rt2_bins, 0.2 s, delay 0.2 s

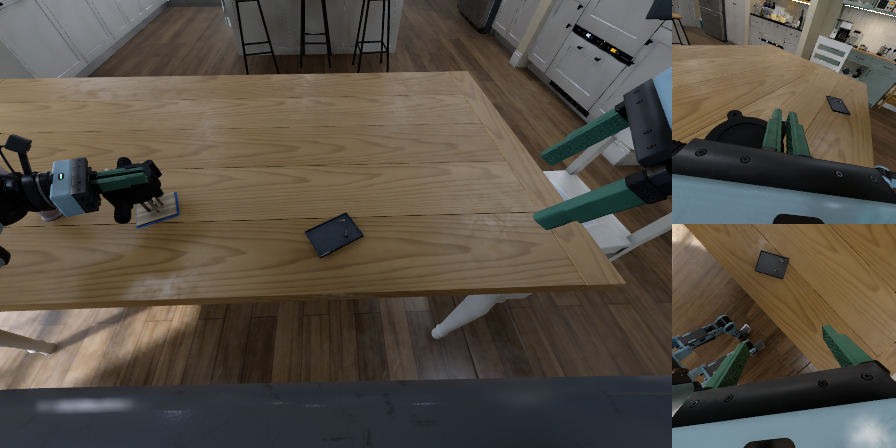R 404 -251 1048, 22 37 -91, 87 -50 0, 102. L 594 395 890, 49 -85 -21, -86 -50 2, 8. Base. Head -1 54. Camera 203 -1 1252, 59 -1 -81, -2 -100 0

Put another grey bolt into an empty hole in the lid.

0 128 128 128 128 128 128 18 128 128 128 128 128 128 255 128 128 128 128 128
